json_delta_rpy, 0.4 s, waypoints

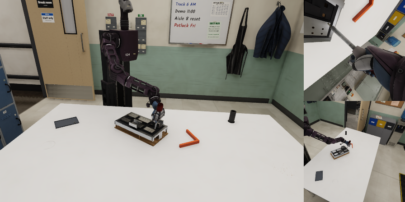R 671 -244 170, 34 -90 -28, 82 43 -38, 0, tips 30 53 87, 17 29 60, 5 27 60, -7 24 57, -18 24 54. Base. Camera 1309 -827 671, -68 61 -41, 66 75 2

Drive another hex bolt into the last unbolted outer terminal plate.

{"arm": {"position": {"x": 0.9, "y": 1.6, "z": -0.7}, "rotation": {"roll": 0.1, "pitch": 0.1, "yaw": 0.5}, "thumb": {"thumb_x": -1.5, "thumb_y": 2.2, "thumb_z": -1.3}, "index": {"index_x": 1.7, "index_y": 9.0, "index_z": -16.0}, "middle": {"middle_x": -0.2, "middle_y": 10.2, "middle_z": -10.7}, "ring": {"ring_x": -1.5, "ring_y": 11.9, "ring_z": -11.1}, "little": {"little_x": 0.1, "little_y": 10.9, "little_z": -15.2}}, "base": {"forward": -0.1, "left": 0.0, "turn_left": 0.0}}
